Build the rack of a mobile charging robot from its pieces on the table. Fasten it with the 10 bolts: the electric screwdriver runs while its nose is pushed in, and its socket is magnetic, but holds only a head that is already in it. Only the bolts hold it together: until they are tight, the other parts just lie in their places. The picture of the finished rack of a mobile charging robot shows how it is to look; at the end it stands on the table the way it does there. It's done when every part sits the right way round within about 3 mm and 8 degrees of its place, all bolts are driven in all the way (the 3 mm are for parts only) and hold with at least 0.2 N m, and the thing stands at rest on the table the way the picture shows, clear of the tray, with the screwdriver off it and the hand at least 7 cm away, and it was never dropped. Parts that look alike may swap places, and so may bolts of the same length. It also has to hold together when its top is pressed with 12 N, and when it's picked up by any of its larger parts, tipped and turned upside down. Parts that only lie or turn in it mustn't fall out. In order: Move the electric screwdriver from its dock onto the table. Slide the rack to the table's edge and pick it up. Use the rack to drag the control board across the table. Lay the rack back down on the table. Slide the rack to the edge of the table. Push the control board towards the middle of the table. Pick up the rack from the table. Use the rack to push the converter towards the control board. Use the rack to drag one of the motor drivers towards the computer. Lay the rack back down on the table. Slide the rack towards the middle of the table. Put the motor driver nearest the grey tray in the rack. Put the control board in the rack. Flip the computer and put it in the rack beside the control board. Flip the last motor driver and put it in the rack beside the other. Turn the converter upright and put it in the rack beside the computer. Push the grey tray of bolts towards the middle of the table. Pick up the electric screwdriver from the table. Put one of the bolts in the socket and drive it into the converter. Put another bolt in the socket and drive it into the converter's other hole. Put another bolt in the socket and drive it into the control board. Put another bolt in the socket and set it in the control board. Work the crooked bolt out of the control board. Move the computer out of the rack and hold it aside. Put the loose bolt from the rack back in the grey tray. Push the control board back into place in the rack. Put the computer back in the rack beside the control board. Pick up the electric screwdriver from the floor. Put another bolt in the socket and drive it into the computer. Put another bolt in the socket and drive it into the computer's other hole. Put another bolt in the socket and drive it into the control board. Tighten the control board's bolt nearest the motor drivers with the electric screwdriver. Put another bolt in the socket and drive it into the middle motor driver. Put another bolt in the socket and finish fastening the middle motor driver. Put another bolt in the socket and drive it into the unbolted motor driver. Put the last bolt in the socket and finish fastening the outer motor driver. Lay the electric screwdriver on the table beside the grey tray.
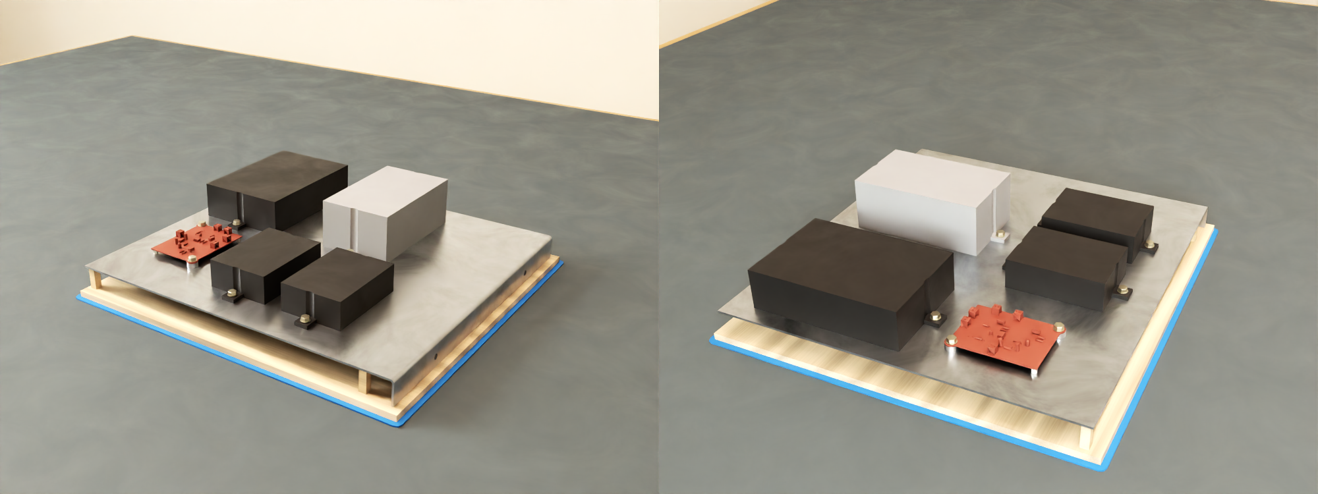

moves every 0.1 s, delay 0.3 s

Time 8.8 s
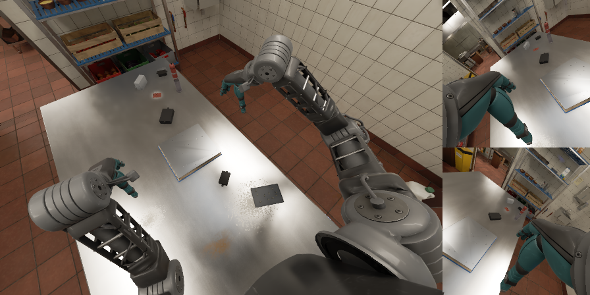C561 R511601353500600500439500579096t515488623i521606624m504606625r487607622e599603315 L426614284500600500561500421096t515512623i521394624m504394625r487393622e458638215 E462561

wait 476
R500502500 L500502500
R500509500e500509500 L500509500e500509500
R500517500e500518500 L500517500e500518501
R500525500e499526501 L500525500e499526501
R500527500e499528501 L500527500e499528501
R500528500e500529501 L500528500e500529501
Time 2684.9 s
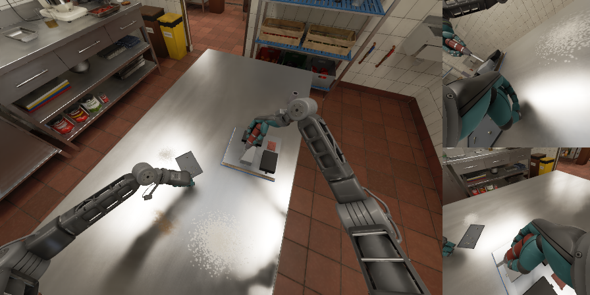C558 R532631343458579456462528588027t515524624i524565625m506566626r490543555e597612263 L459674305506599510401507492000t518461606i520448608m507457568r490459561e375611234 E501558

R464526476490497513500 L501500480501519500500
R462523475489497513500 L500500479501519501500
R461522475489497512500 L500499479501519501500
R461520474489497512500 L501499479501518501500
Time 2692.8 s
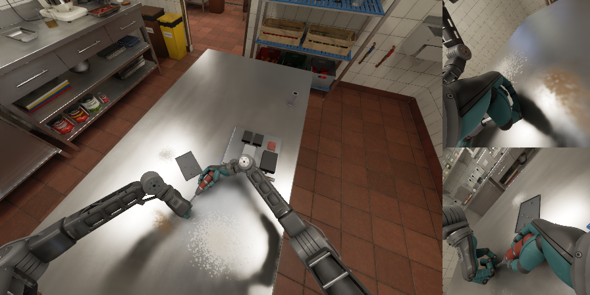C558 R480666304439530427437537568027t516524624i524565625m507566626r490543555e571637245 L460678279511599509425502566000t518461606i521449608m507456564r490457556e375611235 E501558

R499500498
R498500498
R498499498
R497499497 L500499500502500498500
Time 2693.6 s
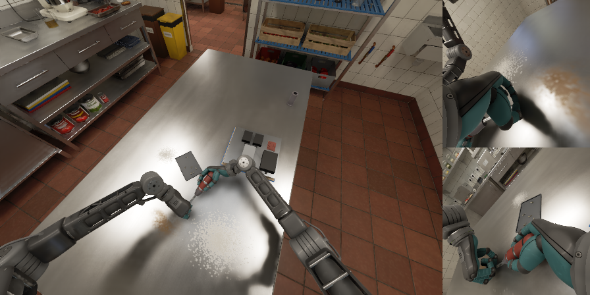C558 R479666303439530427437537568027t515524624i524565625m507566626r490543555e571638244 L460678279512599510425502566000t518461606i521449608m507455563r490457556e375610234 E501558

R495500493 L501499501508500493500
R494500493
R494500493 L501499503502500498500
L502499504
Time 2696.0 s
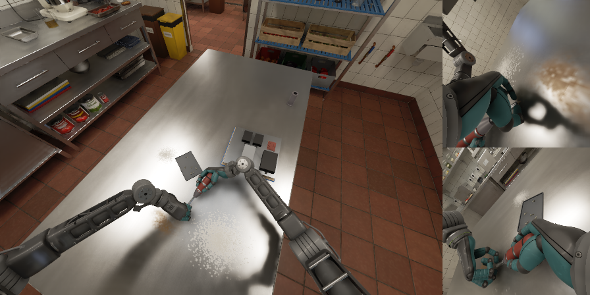C558 R478666301439530427437537568027t516524624i524565626m507566626r490543555e570638243 L460678280524594525425502566005t518467606i519437608m507456570r490458562e371608228 E501558

Li500501500
hold
hold
hold
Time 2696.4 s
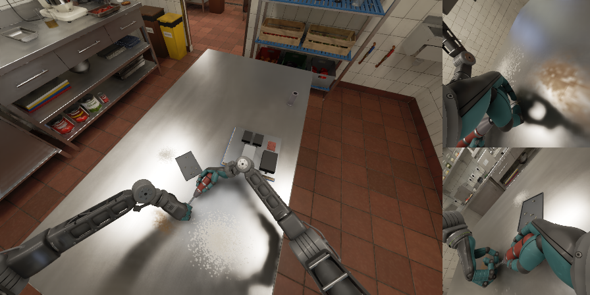C558 R478666301439530427437537568027t516524624i524565626m507566626r490543555e570638243 L460678280524594525425502566004t518467606i518439608m506457574r490460566e371608228 E501558

hold
hold
hold
hold
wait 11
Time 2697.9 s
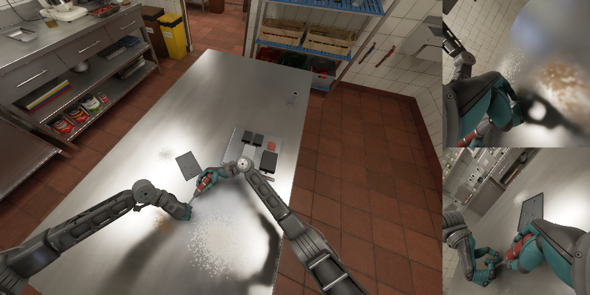C558 R478666301439530427437537568027t516524624i524565626m507566626r490543555e570638243 L460678280524594525425502566004t518467606i518439608m506457574r490460566e371608228 E501558

hold
hold
hold
hold
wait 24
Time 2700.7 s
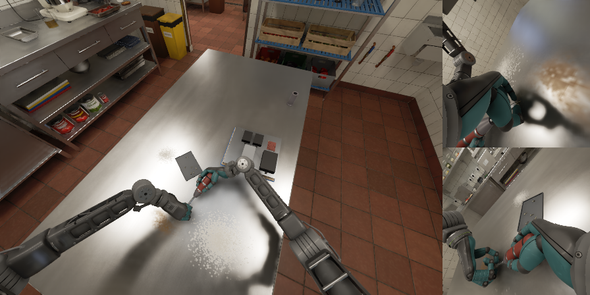C558 R478666301439530427437537568027t516524624i524565626m507566626r490543555e570638243 L460678280524594525425502566004t518467606i518439608m506457574r490460566e371608228 E501558

hold
hold
hold
hold
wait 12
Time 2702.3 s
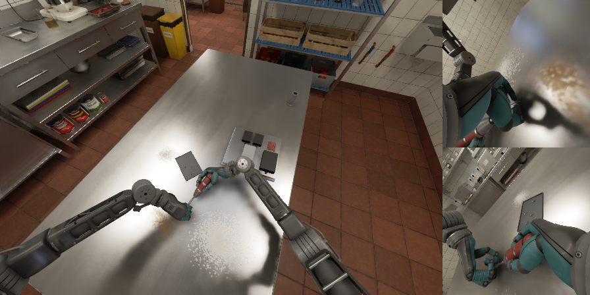C558 R478666301439530427437537568027t516524624i524565626m507566626r490543555e570638243 L460678280524594525425502566004t518467606i518439608m506457574r490460566e371608228 E501558

Ri498485495
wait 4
R501498502 Li500501500
R505493507 Lt500497499i500504499m500500499r500500499
R511486512 Lt500495498i501506497m500500497r500500497
R516479515502501499500 Lt500494497i501506497
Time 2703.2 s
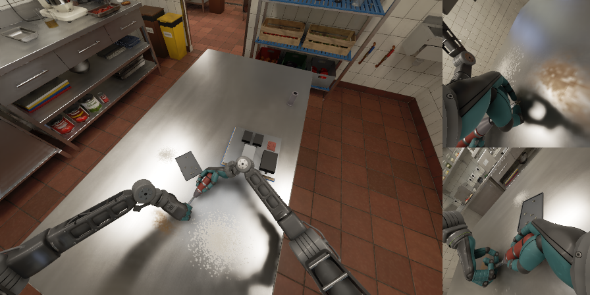C558 R478666301439530427437537568027t516524624i524565625m507566626r490543555e570638243 L460678280524594525425502566004t518467606i518439608m506457574r490460566e371608228 E501558

R519474514504501496500 L501497501t500501501i500498501m500500502r500500501
R524469514506502493500 L501487500t499503502m500500502
R530467516508502491500e528487511 L500478501500499500500m500500502
R538471520510503489500 L500480505499493500500
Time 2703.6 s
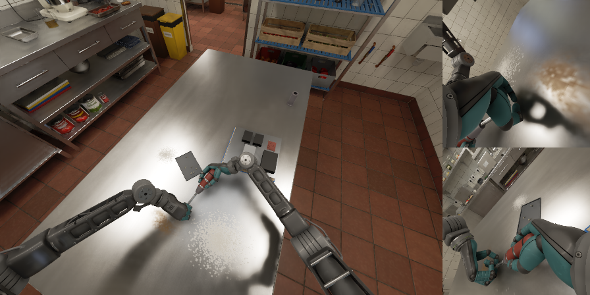C558 R482661305439531427437536569027t516524624i524565625m507566626r490543555e572637245 L460678280524594525425502566000t518463605i519445606m506457572r490460564e371608228 E501558

R542477522510503488500 L500488509498486500500
R543480522511503487500 L500495510498482501500
R542480521511503487500 L499498509498481501500
R542479522511503487500 L500499510498481501500
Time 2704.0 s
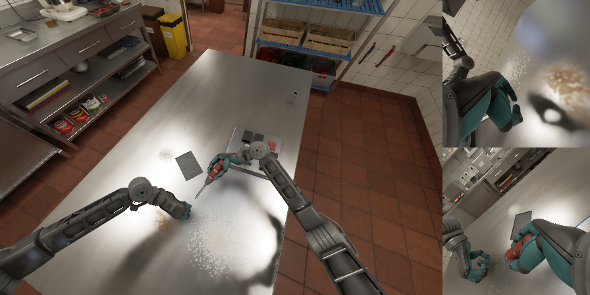C558 R494650312441546434444536575027t516524624i524565625m507566626r490543555e583632249 L460671280523594525423502563001t517465607i519441608m506457574r490460566e369605227 E501558

R543477522511503487500 L500500511498481500500
R542476521511503487500 L500500512498481500500
R541476519511503487500 L500500511498481501500
R541477519511503487500 L500500511498481501500
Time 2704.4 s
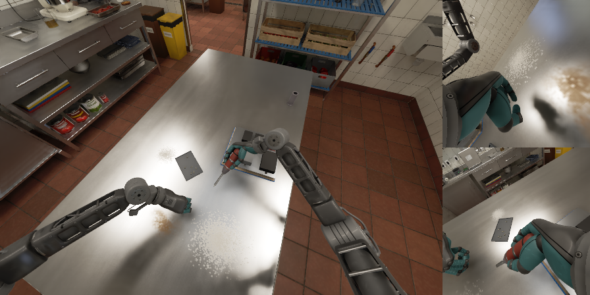C558 R511642321448566445454533583027t516524624i524565625m507566626r490543555e593625252 L459670284515595527409502541002t517466607i519441608m506457574r490460566e368603226 E501558

R541478520512503487500 L501500511498481500500
R541480520512503486500 L500500511498481500500
R540481519512503486500 L500500511498481500500
R540484519512503486500 L500500511499480500500
